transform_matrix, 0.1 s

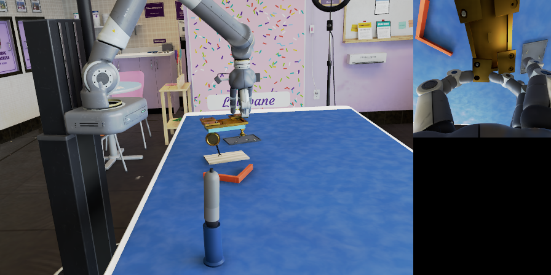R 536 171 173, -1 2 -100, -28 96 2, 29, tips 0 -29 158, 30 95 176, 0 24 160, -30 95 176. Base. Camera 780 -1210 504, -26 92 -28, 96 26 -6
matrix: -0.960 -0.279 -0.007 0.536 -0.279 0.960 0.021 0.171 0.000 0.022 -1.000 0.173; gripper: 0.029; thumb: 0.000 -0.029 0.158; index: 0.030 0.095 0.176; middle: 0.000 0.024 0.160; ring: -0.030 0.095 0.176
base: 0.000 0.000 0.000

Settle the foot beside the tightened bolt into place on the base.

matrix: -0.960 -0.279 -0.007 0.536 -0.279 0.960 0.021 0.171 0.001 0.022 -1.000 0.173; gripper: 0.015; thumb: 0.000 -0.022 0.155; middle: 0.000 0.014 0.156; ring: -0.030 0.095 0.177
